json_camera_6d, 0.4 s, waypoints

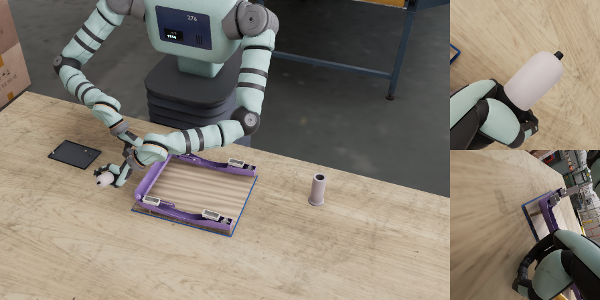R -289 43 1702, -8 92 39, 97 15 -17, 0, tips 15 34 90, 16 42 91, 6 38 53. L -375 72 1537, -97 -10 22, 4 -96 -26, 0, tips 13 -32 102, 17 -37 103, 3 -36 101. Base. Camera 1132, 1 -77 -64
{"right": {"position": [-0.289, 0.043, 1.702], "rotation": [0.213, -0.363, 0.907, 0.974, 0.153, -0.167], "gripper": 0.000, "thumb": [0.015, 0.034, 0.090], "index": [0.016, 0.042, 0.091], "middle": [0.006, 0.038, 0.053]}, "left": {"position": [-0.375, 0.072, 1.537], "rotation": [-0.238, 0.247, -0.939, 0.042, -0.963, -0.265], "gripper": 0.000, "thumb": [0.013, -0.032, 0.102], "index": [0.017, -0.037, 0.103], "middle": [0.003, -0.036, 0.101]}, "base": [0.000, 0.000, 0.000]}

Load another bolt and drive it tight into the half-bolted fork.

{"right": {"position": [-0.289, 0.046, 1.705], "rotation": [0.210, -0.363, 0.908, 0.974, 0.152, -0.165], "gripper": 0.000, "thumb": [0.017, 0.045, 0.084], "index": [0.019, 0.032, 0.083], "middle": [0.006, 0.038, 0.053]}, "left": {"position": [-0.375, 0.072, 1.554], "rotation": [-0.242, 0.258, -0.935, 0.038, -0.961, -0.275], "gripper": 0.000, "thumb": [0.021, -0.049, 0.095], "index": [0.015, -0.016, 0.089], "middle": [0.004, -0.035, 0.101]}, "base": [0.000, 0.000, 0.000]}
